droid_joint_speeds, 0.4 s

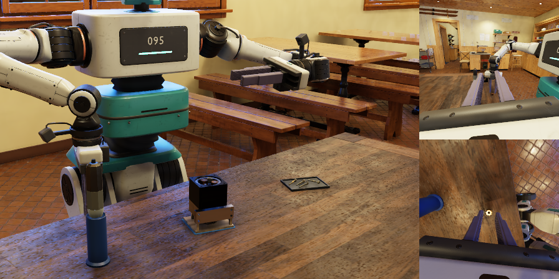R joints 107 64 -126 123 -95 69 -17, 362 -285 798, 0 0 -100, -97 25 0, 31. L joints 43 67 -43 113 -21 53 -69, 399 96 1078, 0 -100 0, -98 0 18, 30. Torso joints 307. Base. Camera 1440 -697 1311, -79 54 -29, 56 83 2

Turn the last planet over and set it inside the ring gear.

[-0.03, 0.01, -0.02, 0.00, -0.04, -0.03, 0.02, 0.76, 0.00, 0.00, 0.00, 0.00, 0.00, 0.00, 0.00, 0.77, 0.000, 0.000, 0.000, 0.000]
